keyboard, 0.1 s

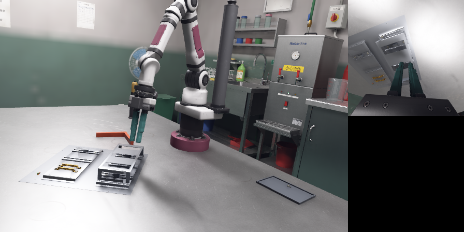R -100 278 842, -9 98 -18, 90 0 -44, 13. Camera 376, 2 22 98, 100 -10 0

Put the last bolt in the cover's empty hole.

> d10 r3 s11 e3 z3
